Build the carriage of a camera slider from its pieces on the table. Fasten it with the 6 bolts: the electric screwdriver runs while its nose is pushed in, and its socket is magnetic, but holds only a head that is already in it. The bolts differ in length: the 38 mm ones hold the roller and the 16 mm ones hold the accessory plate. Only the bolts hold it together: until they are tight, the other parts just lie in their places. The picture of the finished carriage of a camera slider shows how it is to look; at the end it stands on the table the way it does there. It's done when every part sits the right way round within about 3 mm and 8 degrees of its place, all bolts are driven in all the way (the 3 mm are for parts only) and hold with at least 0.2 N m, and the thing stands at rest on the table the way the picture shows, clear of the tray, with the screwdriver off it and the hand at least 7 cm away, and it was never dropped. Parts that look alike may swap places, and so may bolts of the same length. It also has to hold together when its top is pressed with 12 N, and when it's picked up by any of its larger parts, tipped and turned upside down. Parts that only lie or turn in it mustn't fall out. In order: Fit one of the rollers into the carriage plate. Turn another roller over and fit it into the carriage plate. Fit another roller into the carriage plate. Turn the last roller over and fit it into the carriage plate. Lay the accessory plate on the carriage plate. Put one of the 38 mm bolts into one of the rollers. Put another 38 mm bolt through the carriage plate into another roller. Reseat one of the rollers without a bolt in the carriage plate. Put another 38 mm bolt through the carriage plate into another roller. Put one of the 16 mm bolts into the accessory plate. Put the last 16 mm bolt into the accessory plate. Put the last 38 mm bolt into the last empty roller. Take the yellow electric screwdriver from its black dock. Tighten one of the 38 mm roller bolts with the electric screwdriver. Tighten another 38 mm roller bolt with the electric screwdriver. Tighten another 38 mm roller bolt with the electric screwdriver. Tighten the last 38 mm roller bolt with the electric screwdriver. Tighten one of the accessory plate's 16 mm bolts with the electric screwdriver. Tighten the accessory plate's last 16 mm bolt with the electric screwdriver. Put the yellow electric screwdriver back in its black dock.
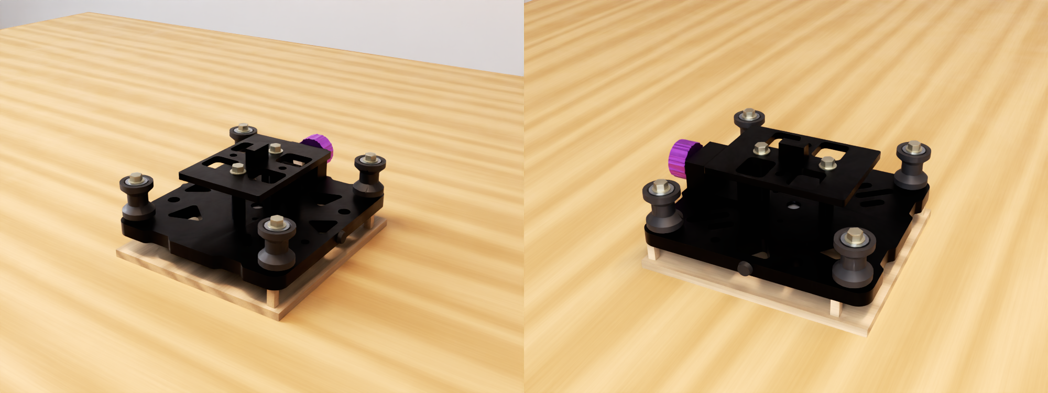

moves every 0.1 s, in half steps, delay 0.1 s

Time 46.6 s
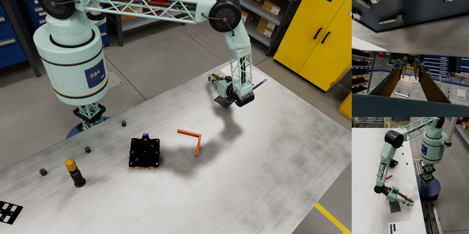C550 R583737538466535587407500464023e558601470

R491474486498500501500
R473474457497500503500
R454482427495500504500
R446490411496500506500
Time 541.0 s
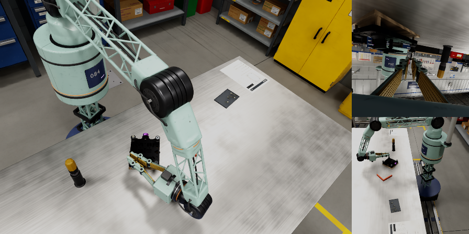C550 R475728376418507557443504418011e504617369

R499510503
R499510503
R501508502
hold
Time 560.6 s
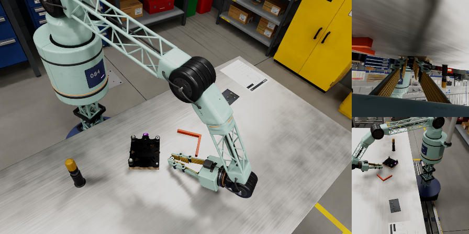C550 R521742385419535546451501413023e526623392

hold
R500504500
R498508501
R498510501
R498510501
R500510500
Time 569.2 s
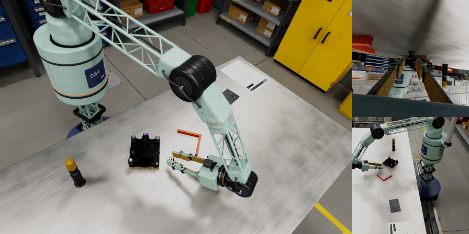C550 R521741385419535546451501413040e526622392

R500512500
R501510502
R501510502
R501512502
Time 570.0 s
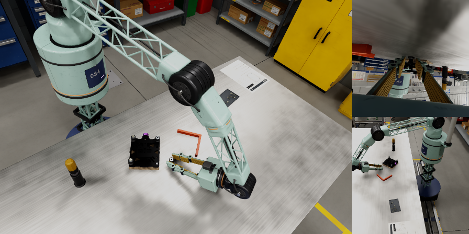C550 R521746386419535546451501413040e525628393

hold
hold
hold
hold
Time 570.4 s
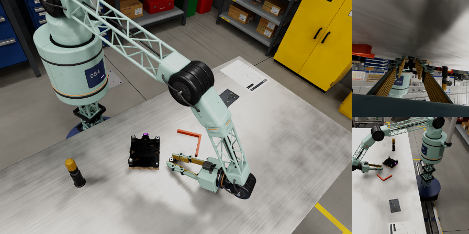C550 R521746386419535546451501413040e525628393

hold
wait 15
R500498500500500500470
hold
hold
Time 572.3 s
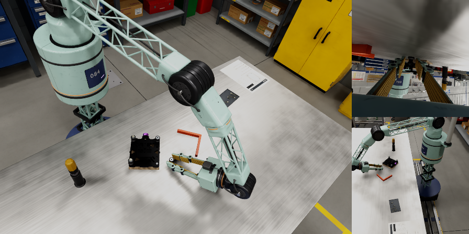C550 R521746386419535546451501413040e525627393

hold
hold
hold
hold
R500494500
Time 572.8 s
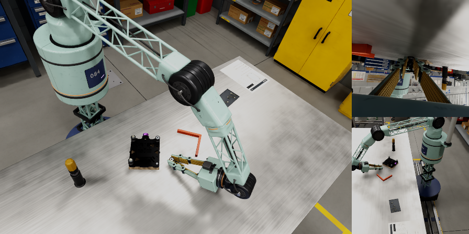C550 R521745386419535546451501413023e525627393

R500484500
R500470500
R500456500
R500460500
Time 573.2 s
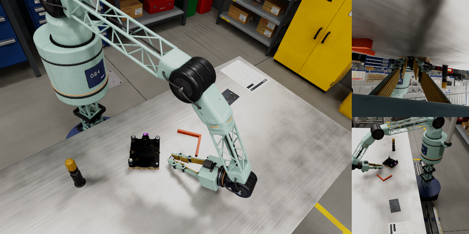C550 R521741386419535546451501413023e526624393

R500478500
hold
hold
hold
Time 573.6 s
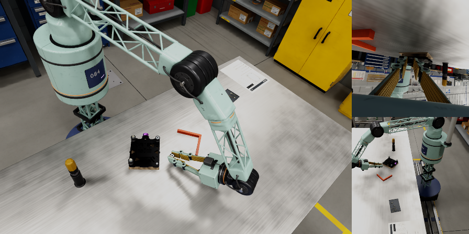C550 R521737386419535546451501413023e526618392

hold
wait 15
R500496500
R499486498
R493472494
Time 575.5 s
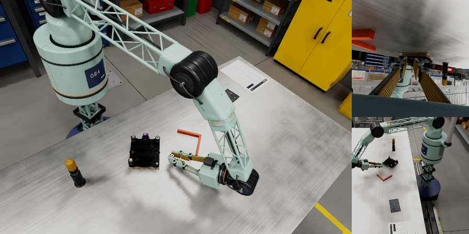C550 R521737386419535546451501413023e526618392

R468460482500504500500
R440456471500510500500
R420462463500514500500
R420474463500514500500
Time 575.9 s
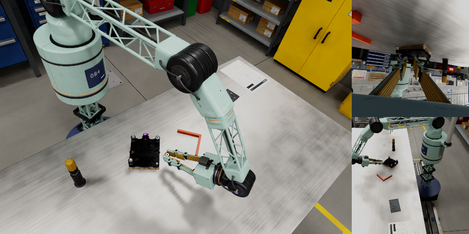C550 R513729382420535549447500415023e523608388

R449500476
R479520489
R499520498
R501510502
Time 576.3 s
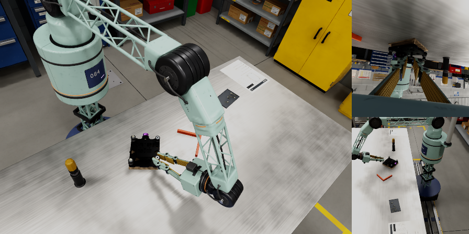C550 R504729378423535554443501418023e515603379

hold
hold
hold
hold
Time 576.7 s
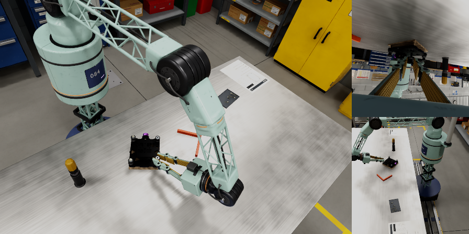C550 R504730378423535553444500417023e516605380

hold
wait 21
R500504500
R500508500
R500512500
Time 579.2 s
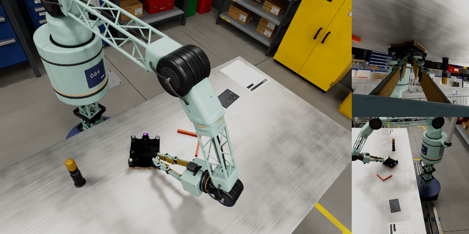C550 R504731378423535553444500417023e516605380

R500512500
R500510500
R498510501
R498512501
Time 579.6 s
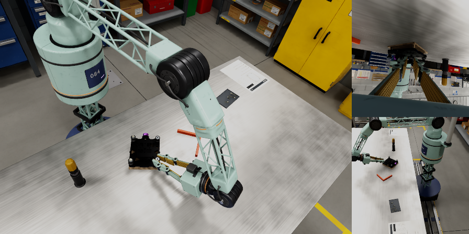C550 R504733378423535553444500417023e516608380

R500512500
R500510500
R498510501
R498510501
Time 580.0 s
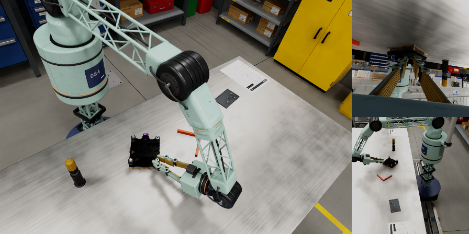C550 R504735378423535553444500417023e516610380

R500508500
R500506500
R500506500
R500506500
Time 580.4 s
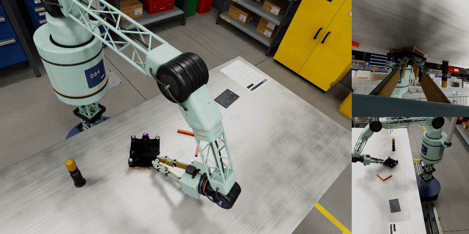C550 R503737378423535553444500417023e516611380

R503506501
R503506501
R500500500
hold
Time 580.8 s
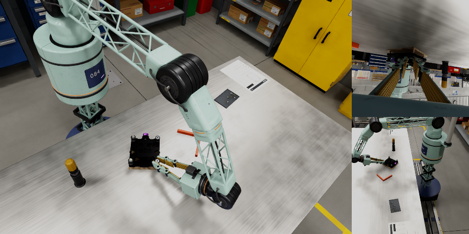C550 R504737378423535553444500417023e516613380

hold
hold
hold
hold
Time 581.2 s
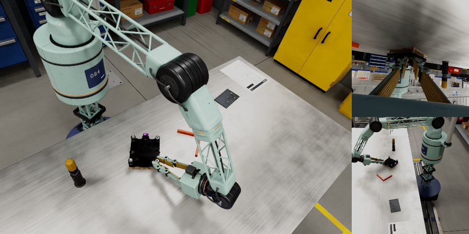C550 R504737378423535553444500417023e516612380

hold
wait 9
R500500500500500500514
R500500500500500500513
hold
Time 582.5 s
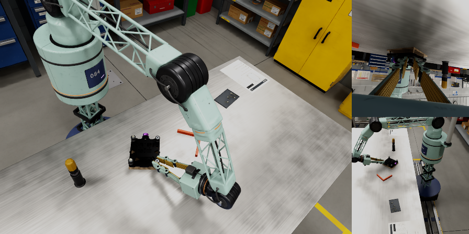C550 R504737378423535553444500417028e516612380

hold
R502498499
R507492495
R516484490
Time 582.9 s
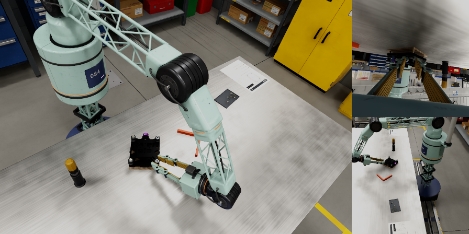C550 R504737378423535553444500417036e516612380

R524472485
R529466481
R520476486
R507492495
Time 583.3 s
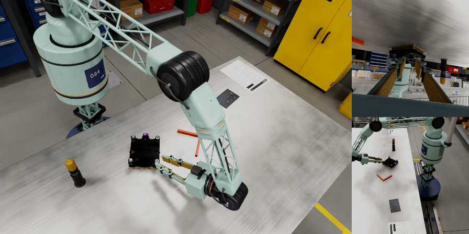C550 R509731374423536553444500417036e516610380

hold
hold
hold
hold
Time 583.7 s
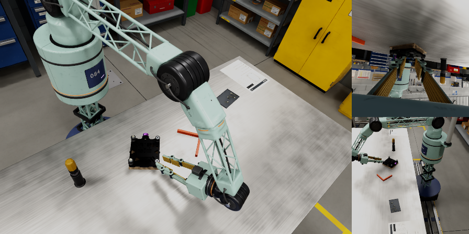C550 R509731374423535553444500417036e516611380

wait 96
R502490499
R503476503500500500508
R519474527497496499500
R538482556495490498500
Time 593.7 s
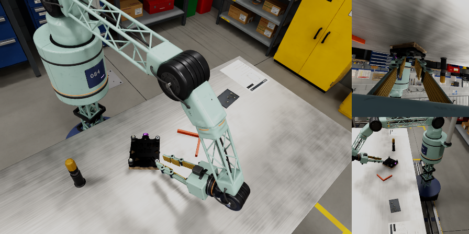C550 R509729374423535553444500417036e516609381

R555490580490486497500
R561496586488484496500
R564500587487484494500
R566504587486486490500
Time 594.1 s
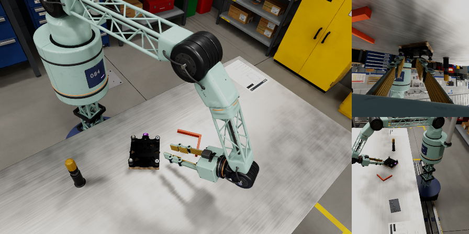C550 R519726388419539544451496413044e527600394

R566500587485488488500
R566496587484488487500
R565500585483490483500
R561504584482490481500
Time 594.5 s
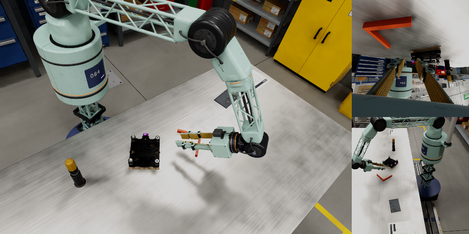C550 R532726406418548530461490409044e538590413

R558506583484492478500
R558504583485492478500
R559500585485494476500
R559498585485494476500
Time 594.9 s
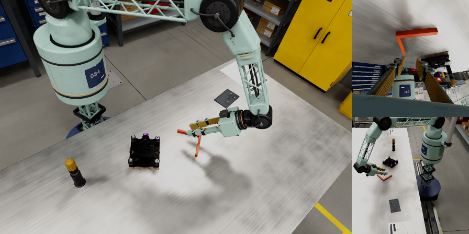C550 R545728424423561517466483407044e545578433

R560498587486496473500
R560500589488496473500
R560500587490498472500
R560504587490498472500
